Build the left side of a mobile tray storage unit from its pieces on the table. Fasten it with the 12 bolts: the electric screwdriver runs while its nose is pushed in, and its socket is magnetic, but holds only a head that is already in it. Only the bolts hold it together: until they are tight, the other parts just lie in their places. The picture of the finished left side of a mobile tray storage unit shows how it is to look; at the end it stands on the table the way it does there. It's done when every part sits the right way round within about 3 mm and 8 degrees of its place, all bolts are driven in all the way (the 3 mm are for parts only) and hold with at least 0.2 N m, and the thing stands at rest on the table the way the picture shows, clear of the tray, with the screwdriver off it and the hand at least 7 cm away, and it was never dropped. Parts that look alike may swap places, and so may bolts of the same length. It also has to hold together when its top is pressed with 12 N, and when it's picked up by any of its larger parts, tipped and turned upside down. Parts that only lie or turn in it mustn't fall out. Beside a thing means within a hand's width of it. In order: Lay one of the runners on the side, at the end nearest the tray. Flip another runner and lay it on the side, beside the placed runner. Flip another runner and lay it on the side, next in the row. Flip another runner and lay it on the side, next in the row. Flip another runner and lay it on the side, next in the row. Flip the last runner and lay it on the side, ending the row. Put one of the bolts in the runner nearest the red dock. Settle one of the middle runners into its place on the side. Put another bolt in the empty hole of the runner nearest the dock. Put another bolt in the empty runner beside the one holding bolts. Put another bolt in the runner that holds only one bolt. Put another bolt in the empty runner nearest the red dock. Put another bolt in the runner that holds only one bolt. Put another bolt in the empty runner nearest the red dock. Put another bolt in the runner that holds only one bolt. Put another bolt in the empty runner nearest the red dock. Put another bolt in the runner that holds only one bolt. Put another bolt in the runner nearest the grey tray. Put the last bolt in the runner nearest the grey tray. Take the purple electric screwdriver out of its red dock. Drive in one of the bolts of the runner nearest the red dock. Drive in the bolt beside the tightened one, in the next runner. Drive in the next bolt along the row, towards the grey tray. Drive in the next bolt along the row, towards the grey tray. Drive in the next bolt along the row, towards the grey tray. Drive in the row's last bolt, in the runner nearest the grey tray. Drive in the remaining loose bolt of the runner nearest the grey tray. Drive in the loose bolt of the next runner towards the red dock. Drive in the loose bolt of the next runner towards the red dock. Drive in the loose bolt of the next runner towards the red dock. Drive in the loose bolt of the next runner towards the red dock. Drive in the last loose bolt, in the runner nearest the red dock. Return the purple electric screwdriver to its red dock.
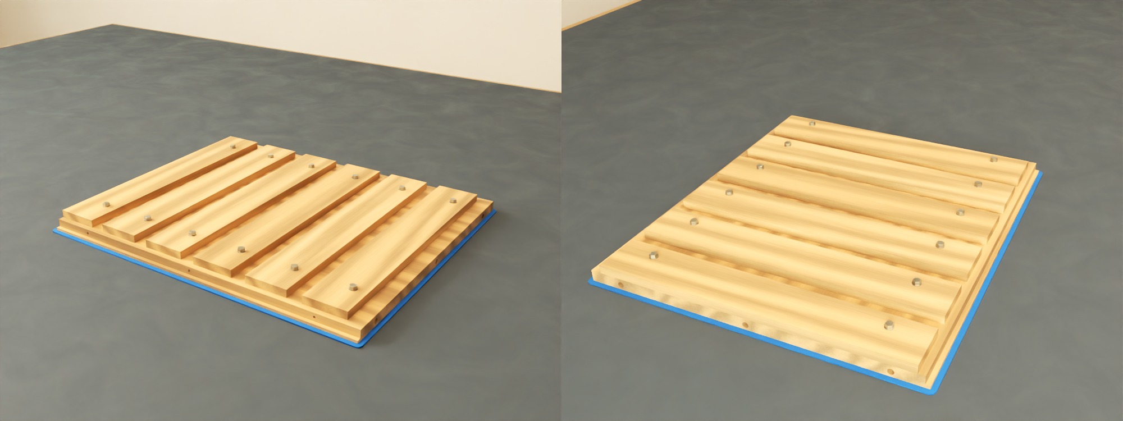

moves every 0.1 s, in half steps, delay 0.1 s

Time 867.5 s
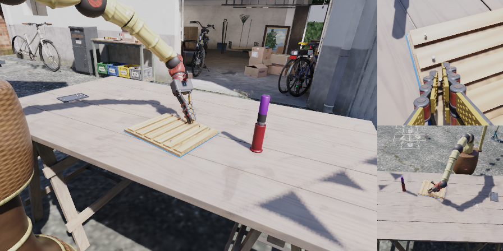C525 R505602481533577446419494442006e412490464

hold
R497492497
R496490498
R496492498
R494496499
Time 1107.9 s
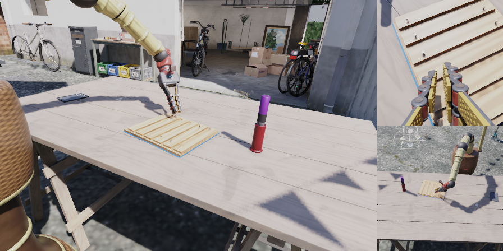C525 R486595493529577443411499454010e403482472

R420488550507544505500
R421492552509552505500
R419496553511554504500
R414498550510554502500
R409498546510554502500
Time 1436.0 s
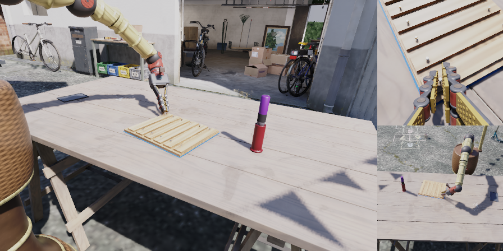C525 R473601505526575440410496456006e397490480

R497500497
hold
R497498497
R497500497
R497502500
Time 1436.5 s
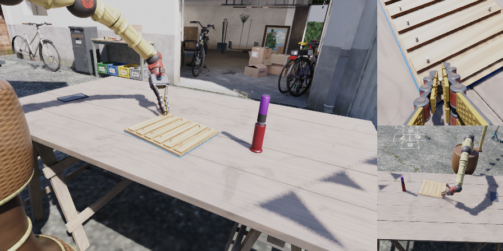C525 R473602505526575440410496456006e398491479

hold
R497496500
hold
R497496497
hold
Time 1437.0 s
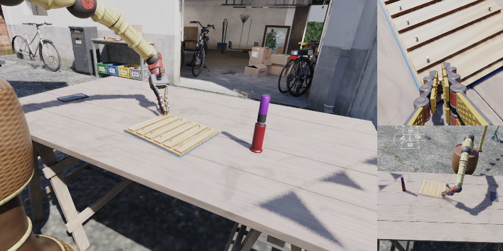C525 R473602505526575440410496456006e397491480

hold
hold
hold
hold
hold
hold
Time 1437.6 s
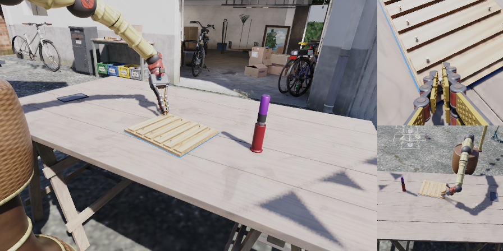C525 R473602505526575440410496456006e398491479

hold
hold
hold
hold
hold
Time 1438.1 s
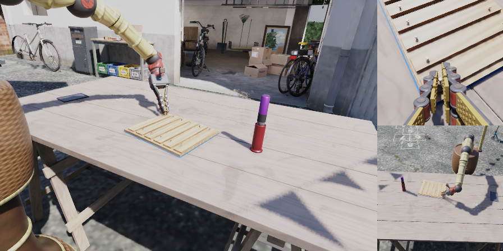C525 R473602505526575440410496456006e398491479

hold
hold
hold
hold
hold
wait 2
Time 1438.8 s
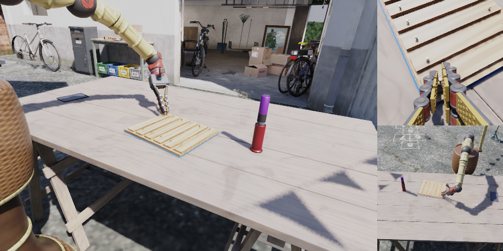C525 R473602505526575440410496456006e398491479

hold
hold
hold
hold
hold
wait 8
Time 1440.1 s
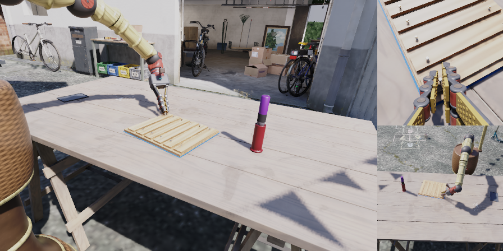C525 R473602505526575440410496456006e398491479

R496498498
R497500500
hold
R497500500
hold
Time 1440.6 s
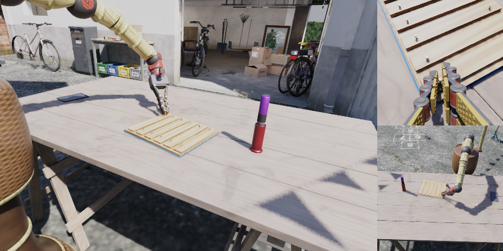C525 R473602505526575440410496456006e398492480

hold
hold
hold
hold
hold
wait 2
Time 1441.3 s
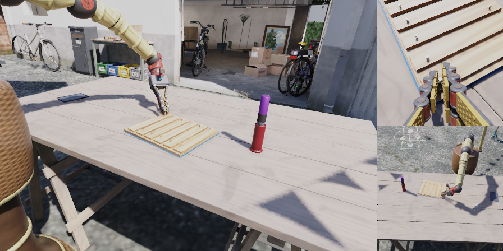C525 R473602505526575440410496456006e398492480

hold
hold
hold
hold
hold
hold
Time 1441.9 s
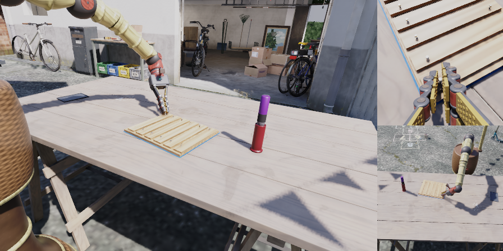C525 R473603505526575440410496456006e397492480

hold
hold
hold
hold
hold
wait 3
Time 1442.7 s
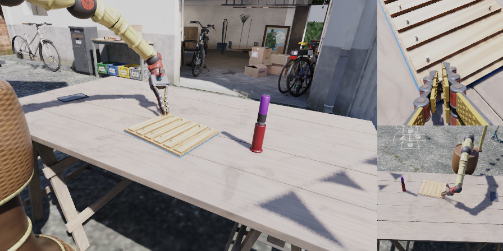C525 R473603505526575440410496456006e397492480

hold
hold
hold
hold
hold
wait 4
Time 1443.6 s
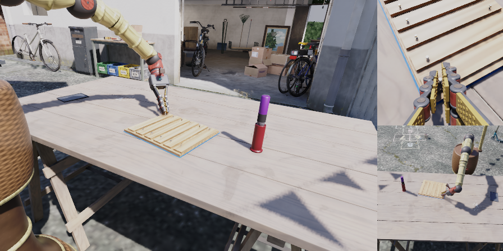C525 R473603505526575440410496456006e397492480

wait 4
R496498498500500500515
R496498498500500500504
hold
hold
hold
R497498497
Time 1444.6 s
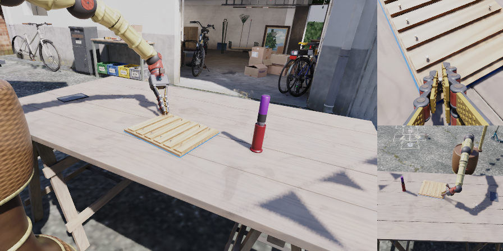C525 R473602505526575439410496456008e397492480

hold
hold
hold
hold
hold
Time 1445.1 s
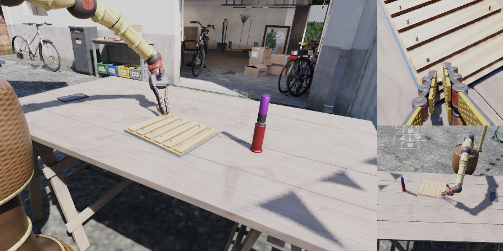C525 R473602506526575440410496456010e398492480

hold
hold
hold
hold
hold
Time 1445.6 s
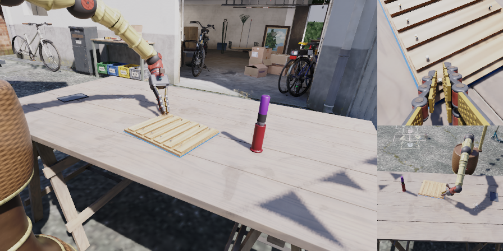C525 R473602506526575440410496456010e397492480

hold
hold
hold
hold
hold
hold
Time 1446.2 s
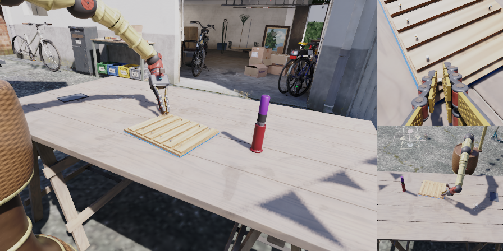C525 R473602506526575440410496456010e398492480

hold
hold
hold
hold
hold
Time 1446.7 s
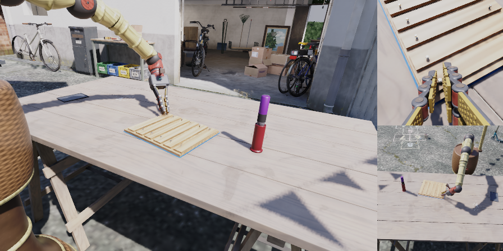C525 R473602506526575440410496456010e398492480

hold
hold
hold
hold
hold
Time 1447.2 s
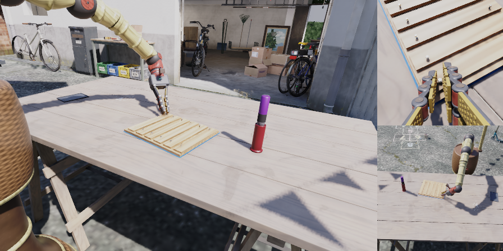C525 R473602506526575440410496456010e398492480

hold
hold
hold
hold
hold
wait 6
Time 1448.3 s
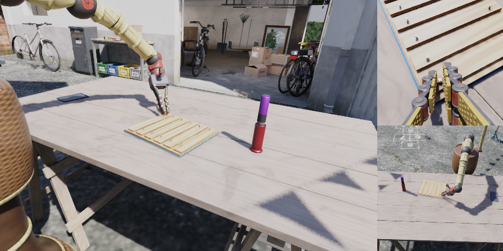C525 R473602506526575440410496456010e398492480

hold
hold
hold
hold
hold
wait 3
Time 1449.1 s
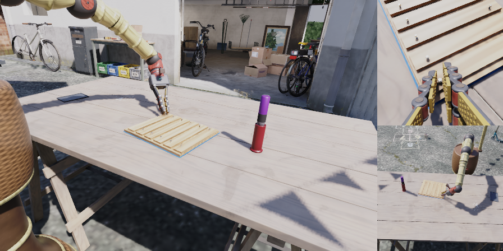C525 R473602506526575440410496456010e398492480

hold
hold
hold
hold
hold
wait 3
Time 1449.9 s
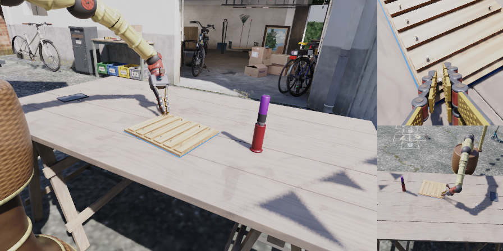C525 R473602506526575440410496456010e398492480

hold
hold
hold
hold
hold
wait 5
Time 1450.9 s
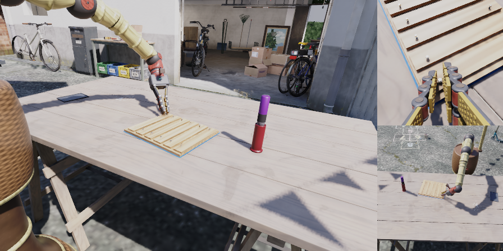C525 R473602506526575440410496456010e398492480

hold
hold
hold
hold
hold
hold
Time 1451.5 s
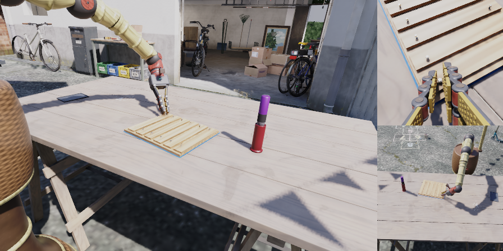C525 R473602506526575440410496456010e398492480

hold
hold
hold
hold
hold
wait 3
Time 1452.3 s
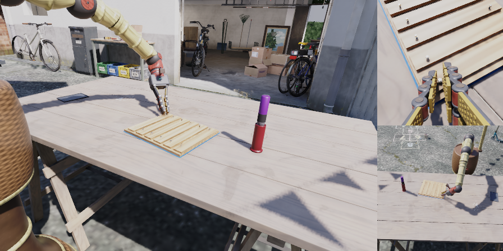C525 R473602506526575440410496456010e398492480

hold
hold
hold
hold
hold
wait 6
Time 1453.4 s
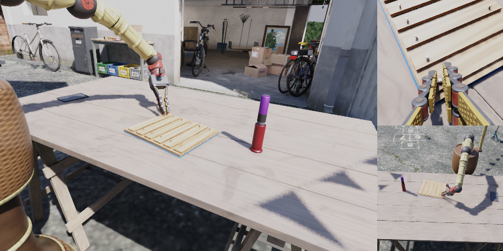C525 R473602506526575440410496456010e398492480

hold
hold
hold
hold
hold
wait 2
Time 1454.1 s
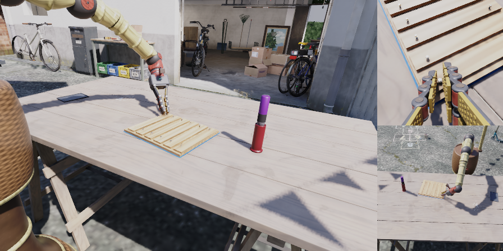C525 R473602506526575440410496456010e398492480

hold
hold
hold
hold
hold
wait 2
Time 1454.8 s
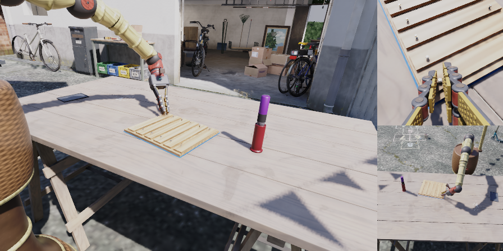C525 R473602506526575440410496456010e398492480

hold
hold
hold
hold
hold
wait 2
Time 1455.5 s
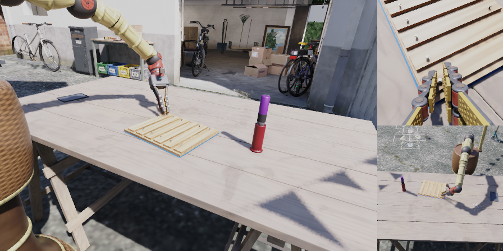C525 R473602506526575440410496456010e398492480

hold
hold
R496494498
R493480498
R484466503
R462454510
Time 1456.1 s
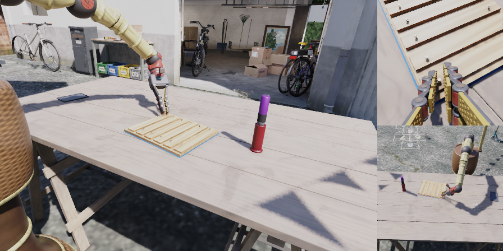C525 R473602505526575439410496456010e397491480

R437458518501500502500
R418464529505498503500
R406478533507496505500
R403488536509494508500
R403498536512494511500
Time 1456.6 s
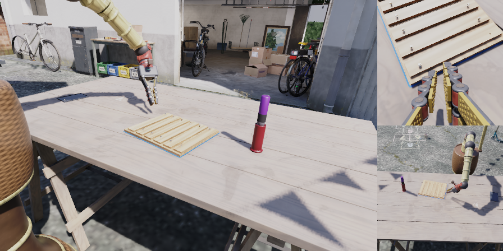C525 R459593510526577442411496455010e388476482

R403498536512494511500
R400498533512494511500
R399498531512494511500
R399498528513494513500
R402500529513494513500
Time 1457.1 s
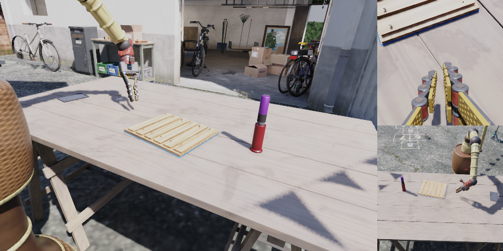C525 R430593521523585453415494448010e375465483

R405500529513494513500
R403500530511492514500
R400498530511492514500
R400496530510494512500
R403494533510494512500
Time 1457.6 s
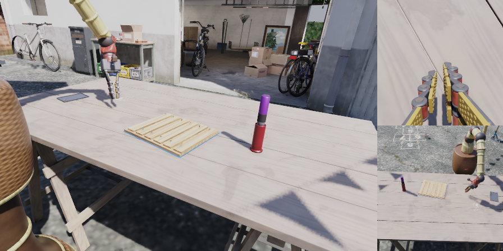C525 R404594529517591463419491442010e363457484

R404494534511492514500
R404498532511492514500
R404500532511492514500
R405502529510492515500
R406504530510492515500
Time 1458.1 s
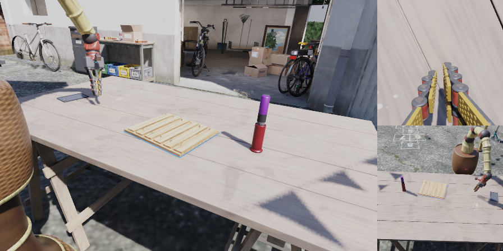C525 R379594538509596473425489435010e352452485

R406504533510492515500
R407500532510492515500
R408496529510492515500
R406496528510492515500
R403500527510492515500
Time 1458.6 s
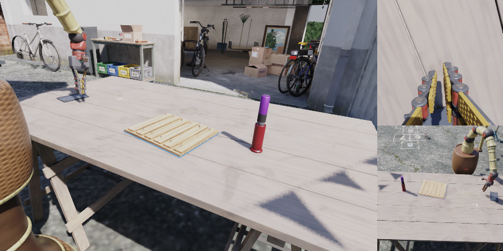C525 R354595546500598481431486429010e342451486

R405508529509492514500
R411518527506494511500
R425528522
R443532518
R466532512503500503500
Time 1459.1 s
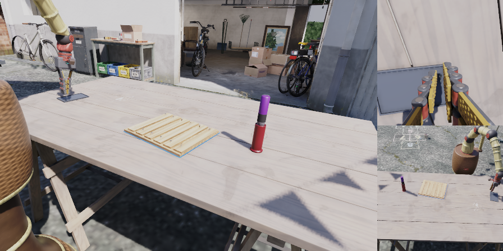C525 R330599553492599486436484424010e332455489

R485526507
R494512499
hold
R500496497
hold
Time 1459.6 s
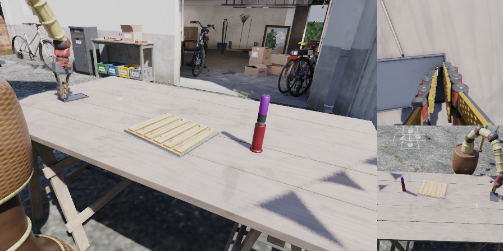C525 R325605555491599487437484424010e330459492

hold
hold
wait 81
R503498497
R504502499
R504504499
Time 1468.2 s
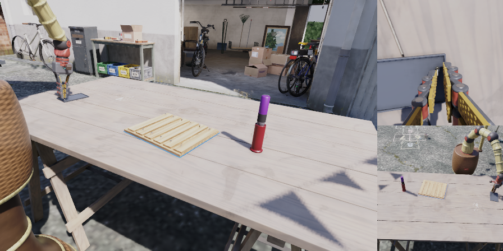C525 R325605555491599487437484424010e330459492

R503504500
R501502502
R502502499
R502502499
R502502499
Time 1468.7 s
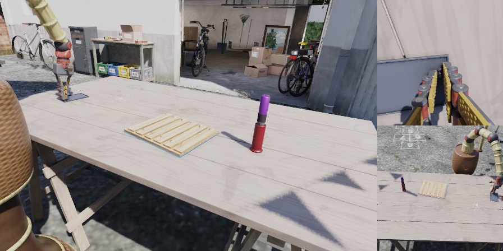C525 R326607556491599487437484424010e330461493

R502502499
R500502497
hold
hold
hold
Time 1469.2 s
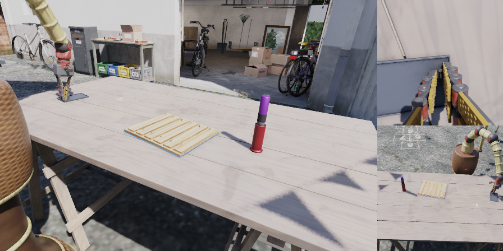C525 R326608556491599487437484424010e330462493

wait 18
R500498497500500500497
hold
hold
hold
hold
hold
hold
R500500500505500496500
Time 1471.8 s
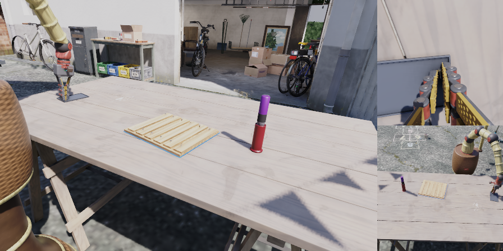C525 R326608556491599487437484424007e330462493

R497500503509500492500
R495498504511500491500
R497498505511500491500
R498498507512500490500
R499498506511500491504
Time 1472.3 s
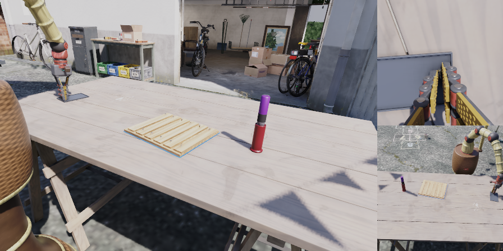C525 R325608558497600494436493424007e327460492

hold
R500496500
hold
R500494497
R503494495501500502500
